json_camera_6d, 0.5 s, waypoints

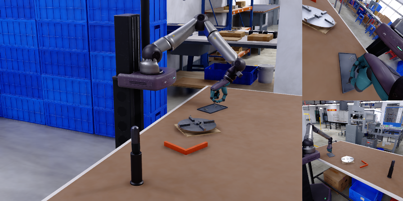R 366 15 2193, 0 98 19, -99 2 -12, 0, tips 17 39 106, 19 52 108, 7 44 71, -10 41 63, -21 39 57. Base. Camera 682, -1 -96 -29
{"arm": {"position": [0.366, 0.015, 2.193], "rotation": [0.124, 0.193, -0.973, -0.992, 0.025, -0.122], "gripper": 0.000, "thumb": [0.017, 0.039, 0.106], "index": [0.019, 0.052, 0.108], "middle": [0.007, 0.044, 0.071], "ring": [-0.010, 0.041, 0.063], "little": [-0.021, 0.039, 0.057]}, "base": [0.000, 0.000, 0.000]}

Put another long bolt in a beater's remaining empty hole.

{"arm": {"position": [0.341, 0.001, 2.147], "rotation": [0.274, 0.389, -0.880, -0.929, -0.131, -0.347], "gripper": 0.000, "thumb": [0.017, 0.041, 0.106], "index": [0.019, 0.050, 0.107], "middle": [0.007, 0.044, 0.071], "ring": [-0.010, 0.041, 0.063], "little": [-0.021, 0.039, 0.057]}, "base": [0.000, 0.000, 0.000]}
